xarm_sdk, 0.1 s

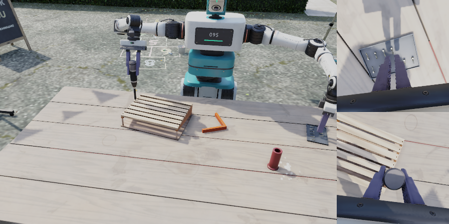R 380 -400 245, 35 1 -94, 1 -100 0, 36. L 449 564 44, 0 -1 -100, 94 -35 0, 10. Base. Camera 1634 -20 875, -82 -13 -56, -15 99 0
right.set_servo_cartesian([379.7, -400.4, 245.2, -179.7, -20.4, 0.5])
right.set_gripper_position(238)
left.set_servo_cartesian([449.1, 564.1, 44.1, 180.0, 0.4, 69.6])
left.set_gripper_position(66)
base.move(0.0, 0.0, 0.0)

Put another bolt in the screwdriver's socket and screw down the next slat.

right.set_servo_cartesian([379.7, -400.5, 247.4, -179.7, -20.3, 0.5])
right.set_gripper_position(135)
left.set_servo_cartesian([449.4, 563.9, 44.1, 180.0, 0.4, 69.6])
base.move(-0.1, 0.0, 0.0)
